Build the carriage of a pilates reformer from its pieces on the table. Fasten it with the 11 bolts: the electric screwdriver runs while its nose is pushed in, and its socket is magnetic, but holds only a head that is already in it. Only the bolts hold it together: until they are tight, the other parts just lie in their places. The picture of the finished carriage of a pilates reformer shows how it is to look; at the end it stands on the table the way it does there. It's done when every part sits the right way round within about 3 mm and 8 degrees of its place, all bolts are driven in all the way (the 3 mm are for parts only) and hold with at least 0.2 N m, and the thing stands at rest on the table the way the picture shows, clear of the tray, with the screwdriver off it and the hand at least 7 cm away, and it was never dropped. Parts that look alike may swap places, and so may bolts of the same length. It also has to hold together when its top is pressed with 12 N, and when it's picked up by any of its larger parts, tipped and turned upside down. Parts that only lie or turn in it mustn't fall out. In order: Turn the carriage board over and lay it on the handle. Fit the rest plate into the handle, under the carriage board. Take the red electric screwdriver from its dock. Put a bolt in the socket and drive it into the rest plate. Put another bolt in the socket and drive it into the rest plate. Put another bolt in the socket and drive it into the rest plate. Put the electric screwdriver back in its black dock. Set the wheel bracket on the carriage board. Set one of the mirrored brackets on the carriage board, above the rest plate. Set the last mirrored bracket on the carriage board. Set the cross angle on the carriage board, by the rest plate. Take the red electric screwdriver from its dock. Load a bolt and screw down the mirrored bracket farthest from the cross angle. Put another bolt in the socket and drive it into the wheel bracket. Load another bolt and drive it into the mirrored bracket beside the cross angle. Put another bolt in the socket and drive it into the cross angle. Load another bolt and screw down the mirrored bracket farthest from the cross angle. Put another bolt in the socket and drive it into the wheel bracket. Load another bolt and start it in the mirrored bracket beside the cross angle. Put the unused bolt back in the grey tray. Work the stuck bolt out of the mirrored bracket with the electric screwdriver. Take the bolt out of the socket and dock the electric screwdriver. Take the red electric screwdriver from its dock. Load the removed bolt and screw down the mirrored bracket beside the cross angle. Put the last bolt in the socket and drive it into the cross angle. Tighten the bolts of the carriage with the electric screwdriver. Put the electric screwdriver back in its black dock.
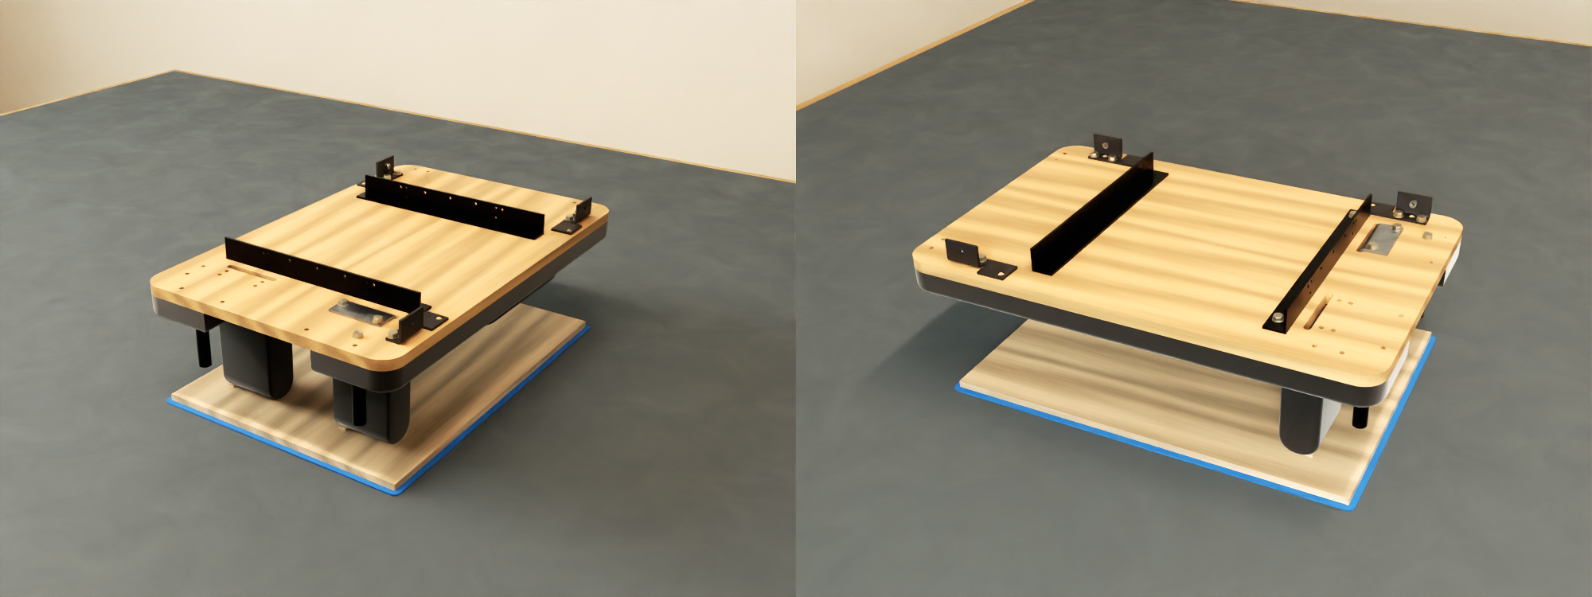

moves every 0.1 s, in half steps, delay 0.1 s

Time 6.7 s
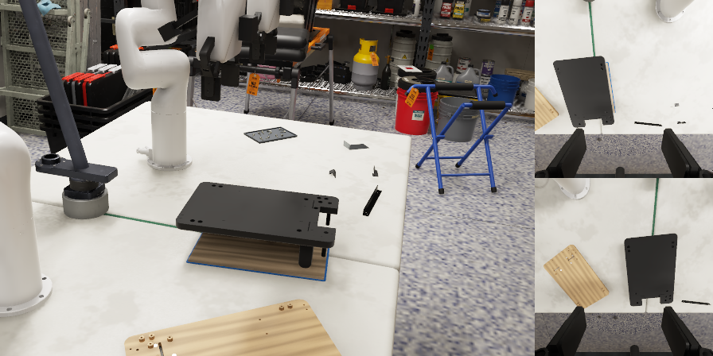C524 R483563479500600500526500597089e386513436 L500561545500600501525499597089e432513626

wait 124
R501502498500502500491
R508510493500510500500
R518522485500522500500
R527540472500538500500
R536552465500552500500
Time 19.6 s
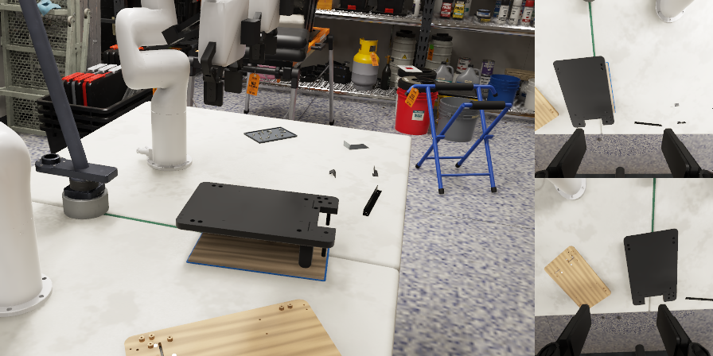C524 R486566477500600500536500593080e387513438 L500561545500600501525499597089e432513626

R545564457500564500500
R551570455500570500500
R555578448501576498500
R554580446501576498500
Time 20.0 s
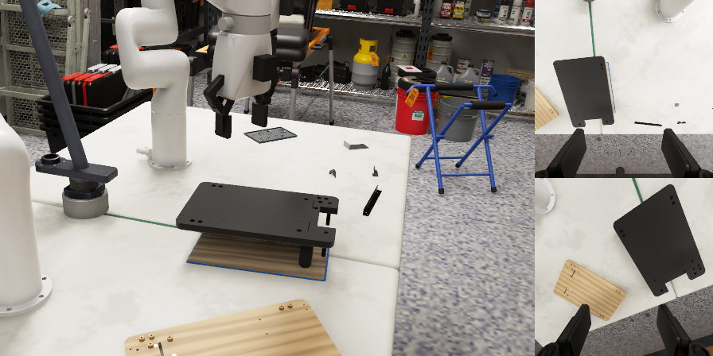C524 R496580468500600500575501566080e393512444 L500561545500600501525499597089e432513626

R555578444501574498500
R554576446498574499500
R554578441498576499500
R553574443499576497500
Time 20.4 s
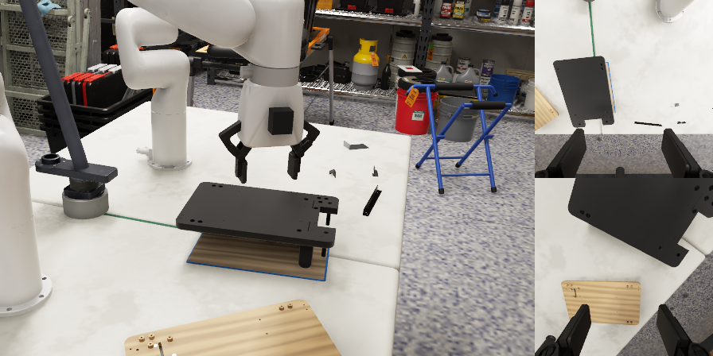C524 R507597456499600499599501516080e405512450 L500561545500600501525499597089e432513626

R554574441499576497500
R557574445499576497500
R557578445501576498500
R556576442501576498500
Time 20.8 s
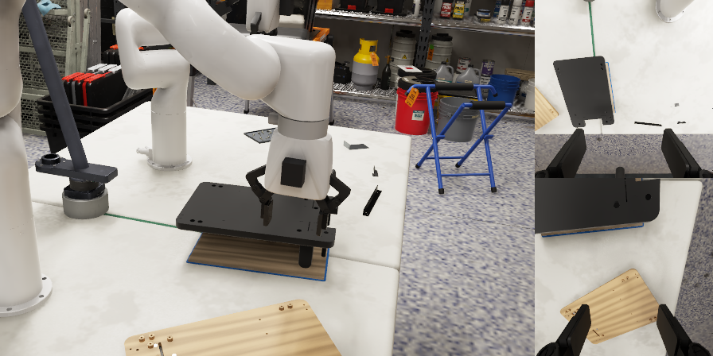C524 R518613444499600499592501461080e421516456 L500561545500600501525499597089e432513626

R554574446499574497500e582540526
R553574447499574497500
R549566454499566497500
R544558459499558497500
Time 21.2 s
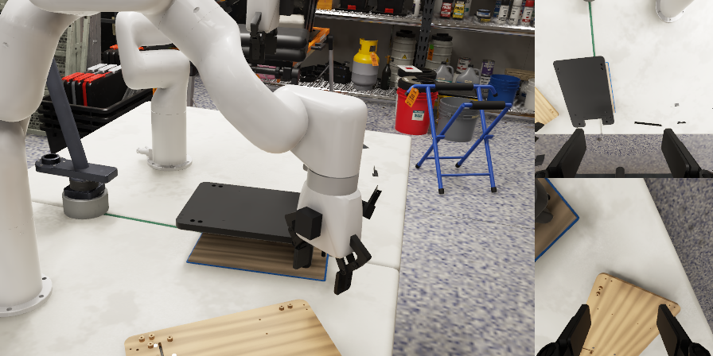C524 R530630432499600500554501416080e438525460 L500561545500600501525499597089e432513626

R537546468499546497500
R524530479500530500500
R515514490500516500500
hold
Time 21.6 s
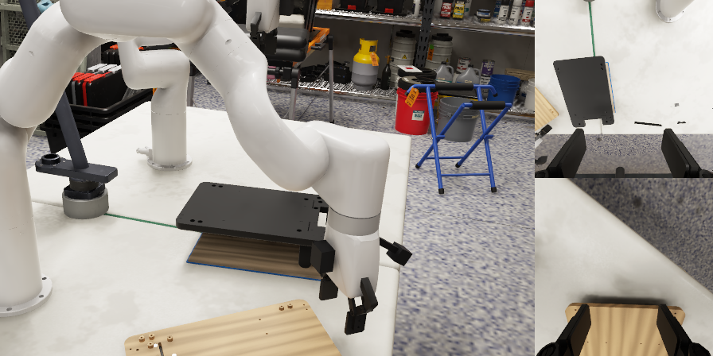C524 R536637427499600500532500405080e446532461 L500561545500600501525499597089e432513626

R500500500499500497500
hold
R499500502
hold
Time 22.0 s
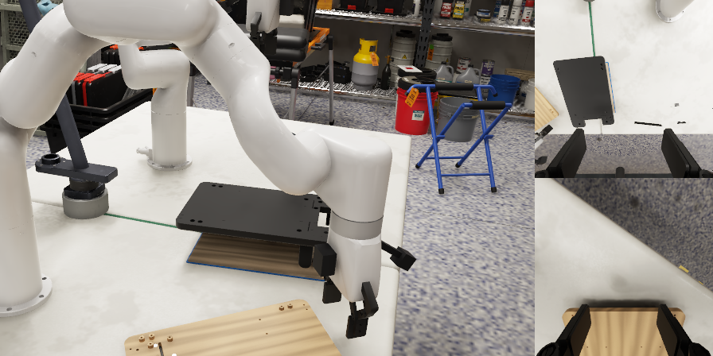C524 R536637427500600500531500405080e446531461 L500561545500600501525499597089e432513626

hold
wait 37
R500504500
R501512498
R499524497
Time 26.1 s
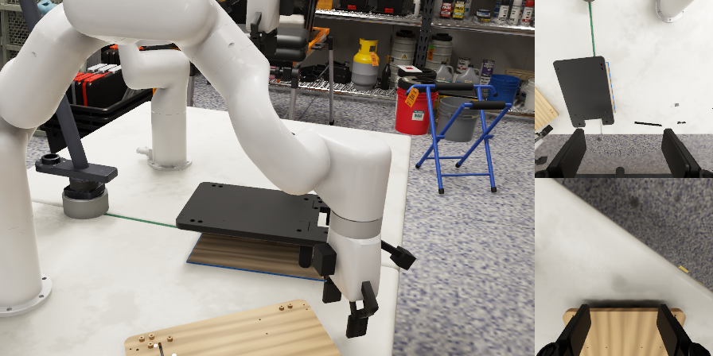C524 R536637427500600500532500405080e446532461 L500561545500600501525499597089e432513626

R499536497
R498542499
R496540500
R496526500
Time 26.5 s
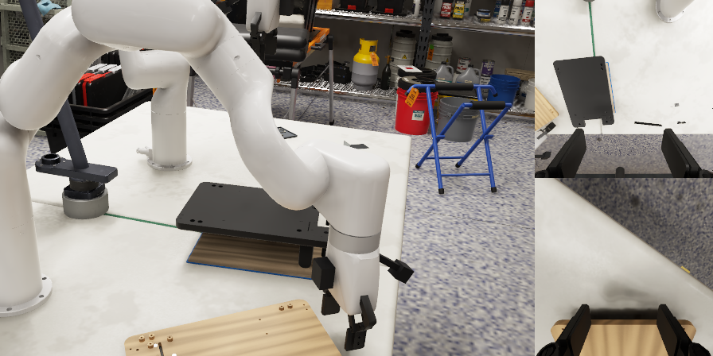C524 R535646427500600500532500405080e449535461 L500561545500600501525499597089e432513626

R487516499
R478508494
R467502488
R453504482
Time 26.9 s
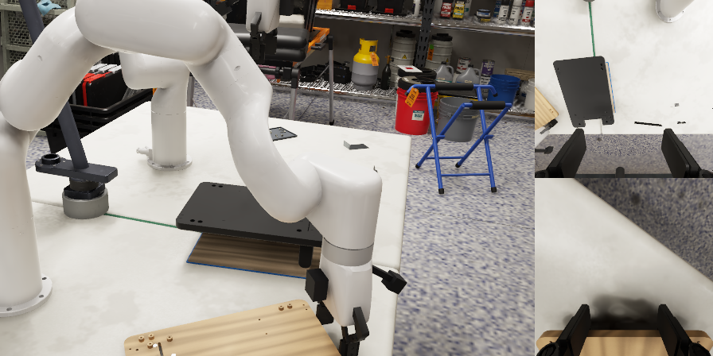C524 R533648426500600500532500405080e448533460 L500561545500600501525499597089e432513626

R442504481e475476500
R438502479
R439502481
R439502477
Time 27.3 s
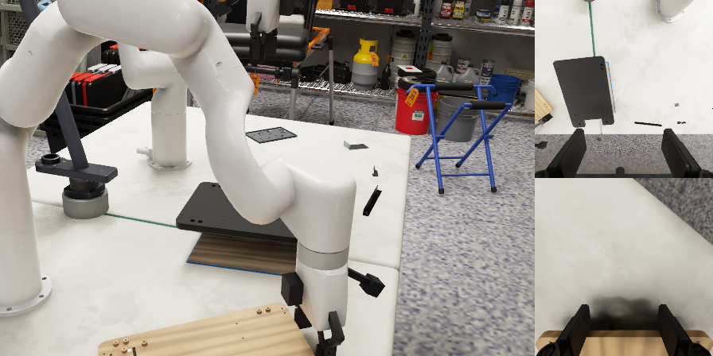C524 R521648422500600500532500405080e442528459 L500561545500600501525499597089e432513626

R440502480
R438500479
R448500482
R459500488
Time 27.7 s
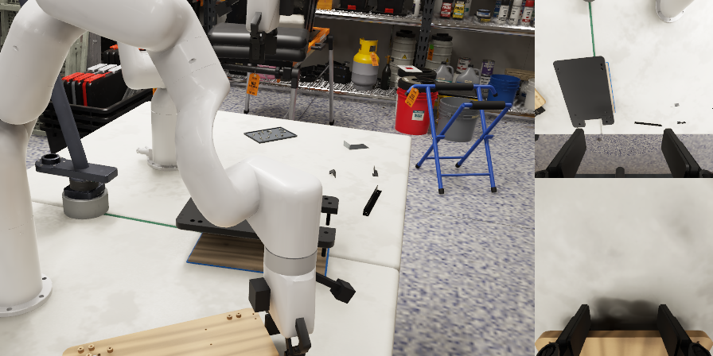C524 R508648417500600500532500405080e436523457 L500561545500600501525499597089e432513626

R473500494
R486498497
R500492500
R510482503
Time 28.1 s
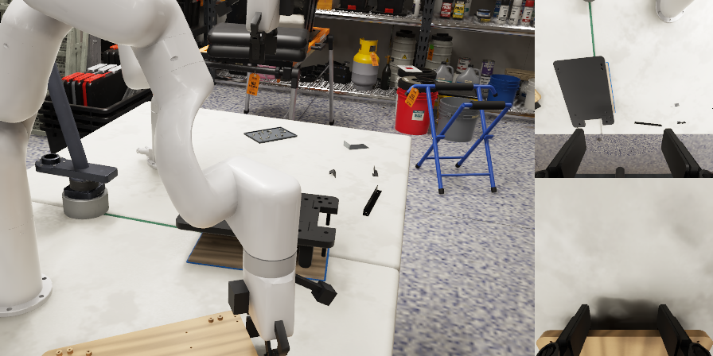C524 R505648417500600500532500405080e433522456 L500561545500600501525499597089e432513626

R514464503
R513452505
R511454501
R506464501
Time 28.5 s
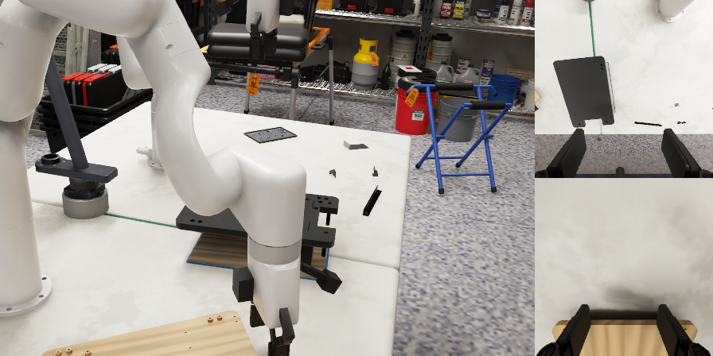C524 R507640417500600500532500405080e429519456 L500561545500600501525499597089e432513626

R503482502
hold
hold
hold
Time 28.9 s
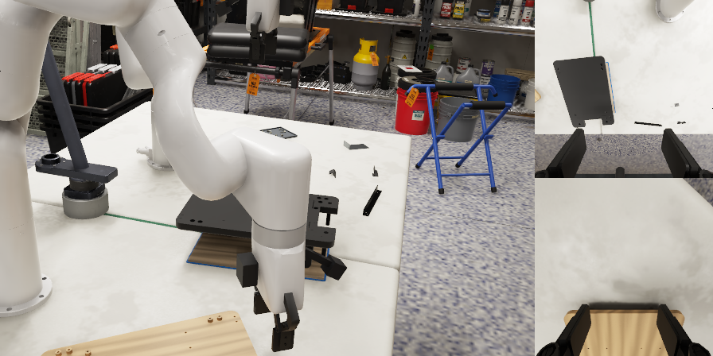C524 R508637417500600500532500405080e428519456 L500561545500600501525499597089e432513626

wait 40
R500500500500500500460
R500498504503494502500
R501494507508486502500
R502490513513476505500
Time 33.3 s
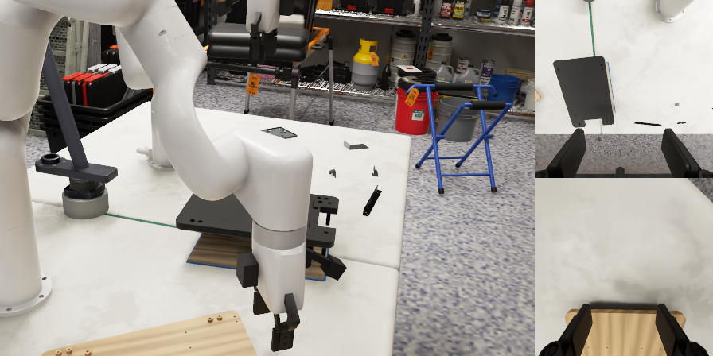C524 R508636418499600502536502407068e428519455 L500561545500600501525499597089e432513626

R502486522520466509500
R501484526526456515500e527514497
R500480525529450519500
R500478528528446523500
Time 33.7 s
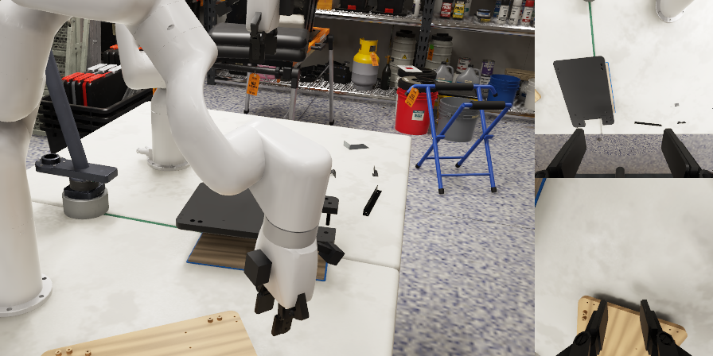C524 R508632423484597518564524427040e432521454 L500561545500600501525499597089e432513626

R500478528526444527500
R501480531524444530500
R499478527522444533500
R499478527517444535500
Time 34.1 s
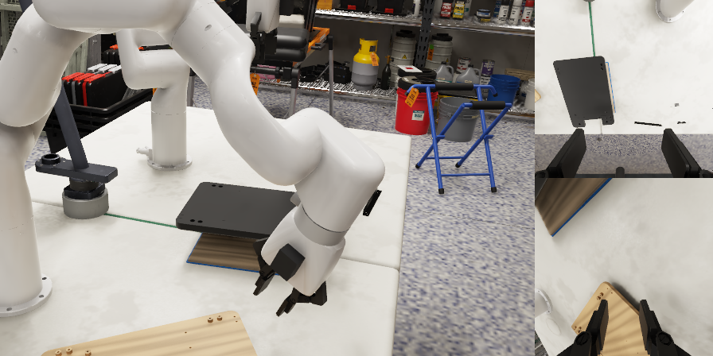C524 R508629429459589521578546458040e444529453 L500561545500600501525499597089e432513626

R500478525514444536500
R501478526510442538500
R500478525507442541500
R500480525503444539500
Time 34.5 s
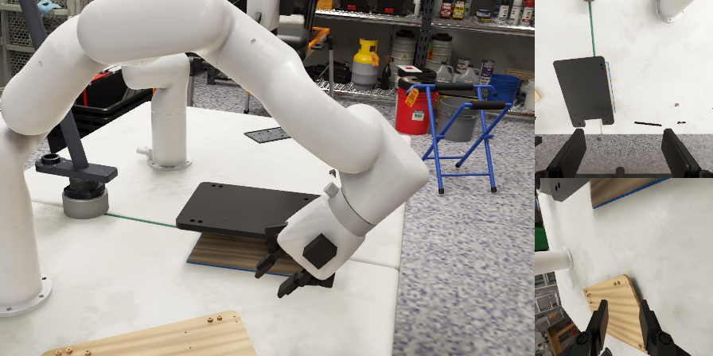C524 R509624434433574505574568494040e455541454 L500561545500600501525499597089e432513626

R499482522500446537500
R496490516496454532500
R489504515494464527500e517538539
R482522504495476518500
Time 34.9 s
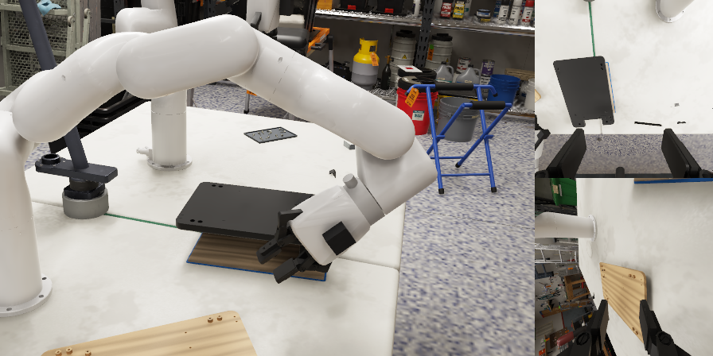C524 R508622438421557479555582514040e461552461 L500561545500600501525499597089e432513626

R478534499497484510500
R474540492
R478538494499498502500
R482530495
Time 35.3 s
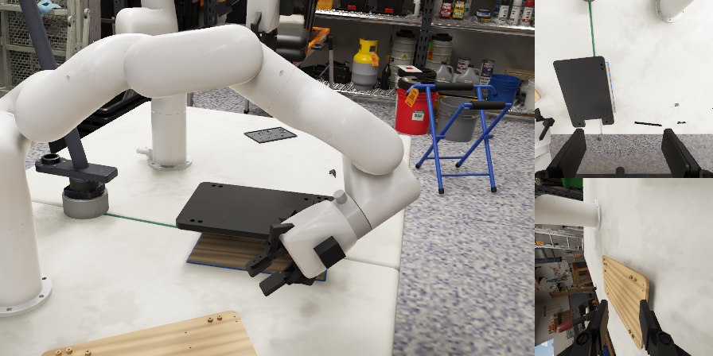C524 R502631437420553473550585517040e460551463 L500561545500600501525499597089e432513626

R487522495
R490514497
hold
hold
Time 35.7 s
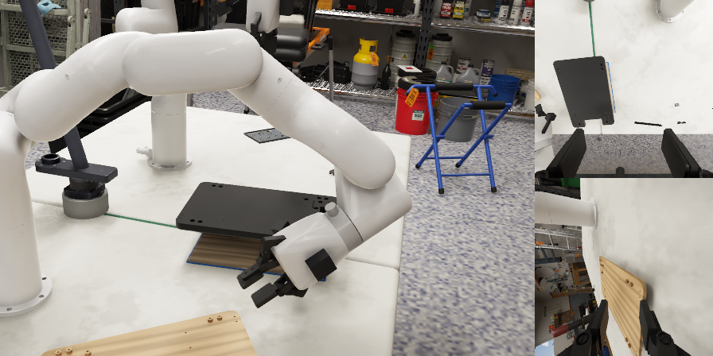C524 R501633436420553473550585517040e460550463 L500561545500600501525499597089e432513626

hold
hold
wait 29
R498506499
R497514498
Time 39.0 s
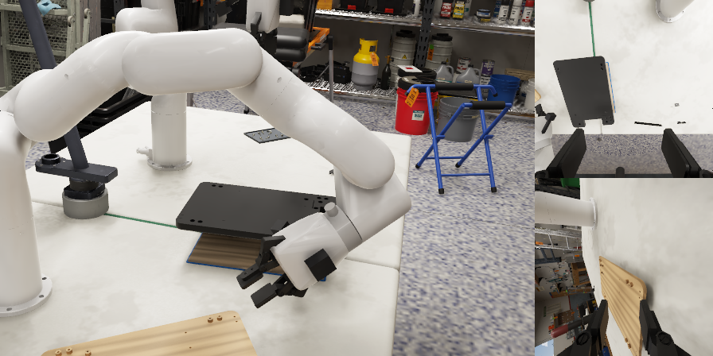C524 R501633436420553473551585517040e460550463 L500561545500600501525499597089e432513626

R494524499
R494530499
R492534498
R490534497
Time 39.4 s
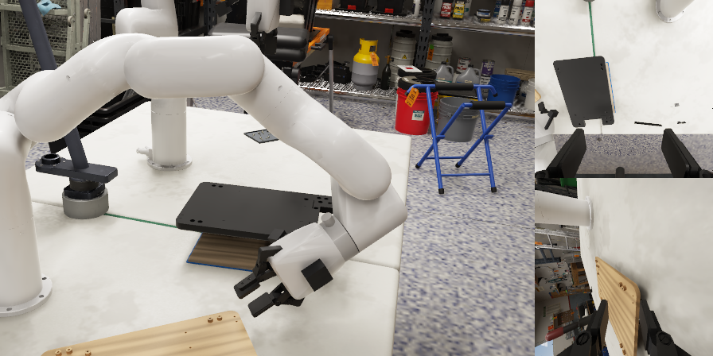C524 R499640436420553473550585517040e461552463 L500561545500600501525499597089e432513626

R488526498
R486518497
R484508496
R481504494
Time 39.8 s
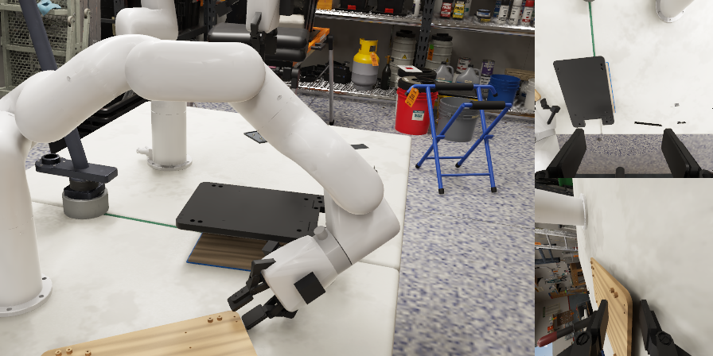C524 R496644435420553473550585517040e460551463 L500561545500600501525499597089e432513626

R481502494
R482502495
R485502498
R488500498
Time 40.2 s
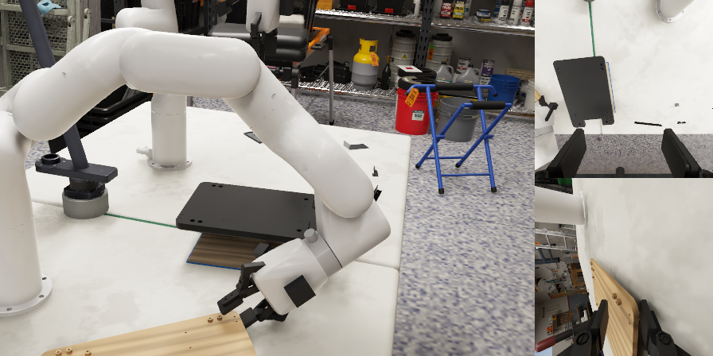C524 R493644434420553473550585517040e459548463 L500561545500600501525499597089e432513626

R492492498498498508500
R497486498494500519500
R499478502492500530500
R501468498493500537500
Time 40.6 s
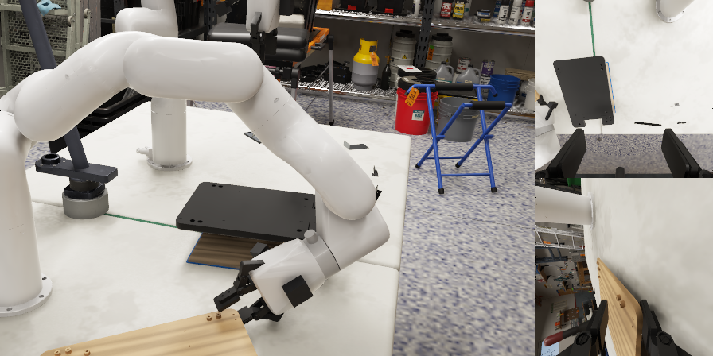C524 R492641434413539470537592513040e461554464 L500561545500600501525499597089e432513626

R505464496497498537500
R505466496505498532500
R507468495508498523500
R507474495506498517460
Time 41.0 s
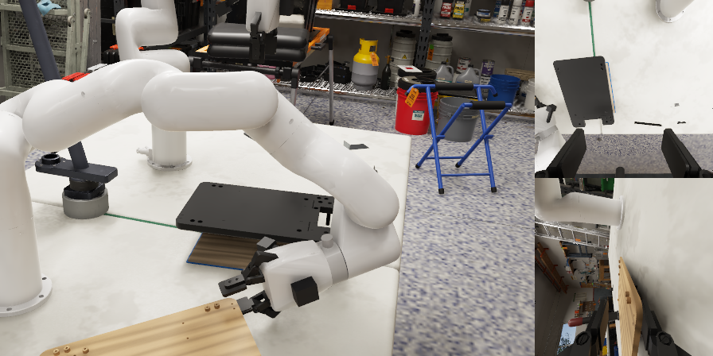C524 R493635433408523470519597516040e466565462 L500561545500600501525499597089e432513626

R504486498505498512500
hold
R500498500
hold
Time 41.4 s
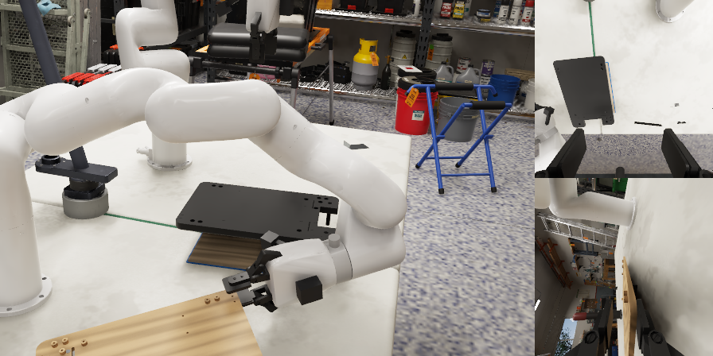C524 R493633433407519469514597518015e467568462 L500561545500600501525499597089e432513626

hold
hold
hold
hold
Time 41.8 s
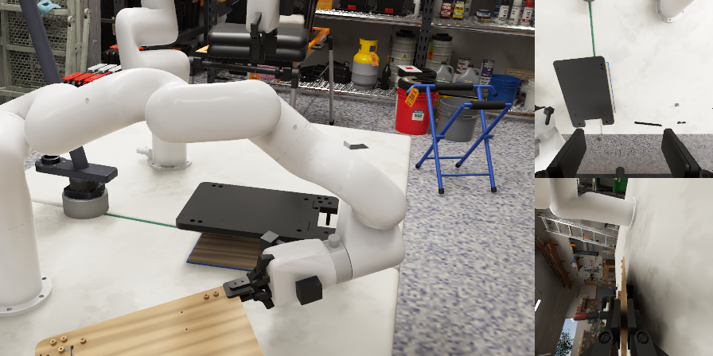C524 R493633433407519469514597518007e467568462 L500561545500600501525499597089e432513626

hold
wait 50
R500498500
R500490500501500498500e496490507
R501480498505500496500
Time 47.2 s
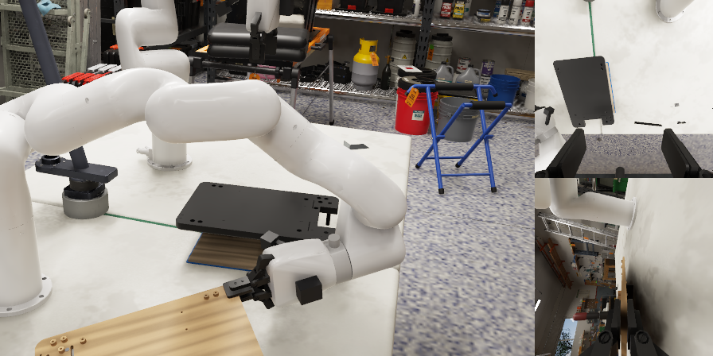C524 R493632433407520469514597518007e467567462 L500561545500600501525499597089e432513626

R500466500509500492500
R500454500511500488500
R502442501515500486500 L503496499500490500500
R502434501517500487500 L505492499501478498500
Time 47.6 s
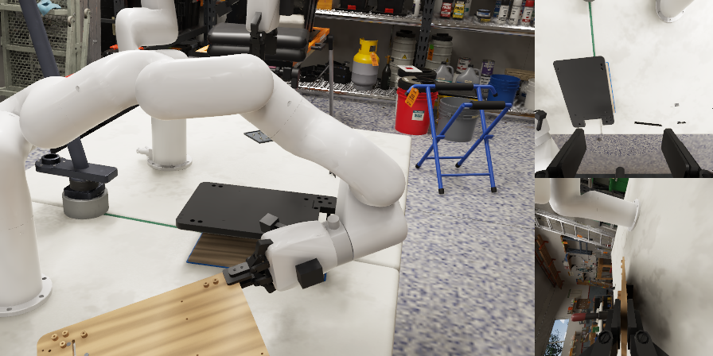C524 R493623433409529471522594526007e463555462 L500561545500600501522499597089e432513625

R500430500517500487500 L509484496501464498500
R498428503518500485500 L512480495504450498500
R497430501518500485500 L517474494504436498500
R499430497518500485500 L518474492505428499500
